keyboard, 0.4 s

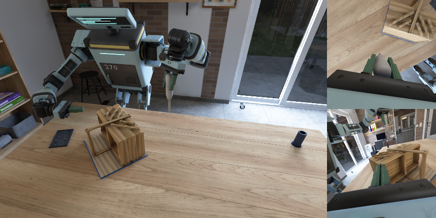R -448 521 804, 100 3 4, 4 0 -100, 2. L 21 351 735, -20 97 -15, -60 0 80, 33. Base. Camera 1468, 0 54 84, 100 0 0

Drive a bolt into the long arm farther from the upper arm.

R> z2 L> a82 r5 s10 x33
